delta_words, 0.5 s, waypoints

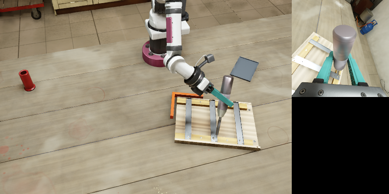R 286 753 665, 80 58 -19, 12 -45 -89, 36. Camera 1668, 0 74 67, 100 0 0

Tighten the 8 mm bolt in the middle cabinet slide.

R left 1 up 8 tipaway 0 close 36
